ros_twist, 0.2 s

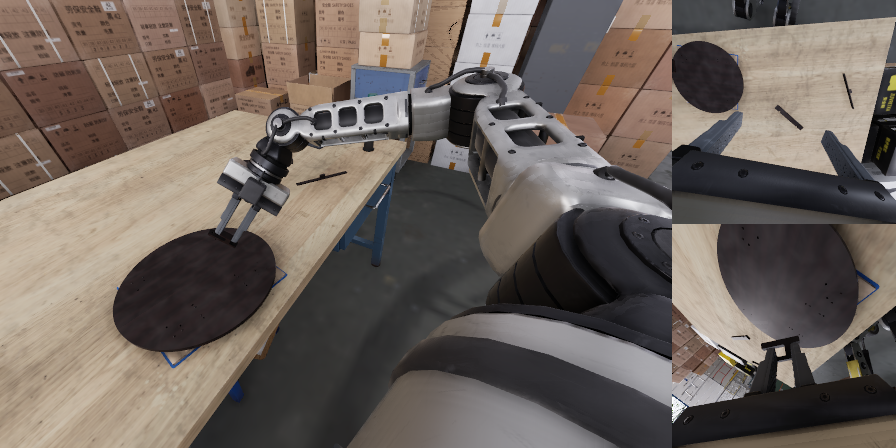R 490 -186 140, 13 66 -74, -65 -50 -57, 20. L 492 216 416, 1 0 -100, 0 100 0, 110. Base. Head -46 40. Camera 99 -61 459, 53 -55 -64, -72 -70 0

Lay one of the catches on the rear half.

right_twist: {linear: {x: -0.005, y: 0.000, z: -0.043}, angular: {x: 0.11, y: 0.54, z: -0.38}}
right_gripper: {position: 0.011}
left_twist: {linear: {x: 0.000, y: 0.000, z: 0.000}, angular: {x: 0.00, y: 0.00, z: 0.00}}
left_gripper: {position: 0.110}
cmd_vel: {linear: {x: 0.000, y: 0.000}, angular: {z: 0.00}}
head: {pan: 0.00, tilt: 0.00}
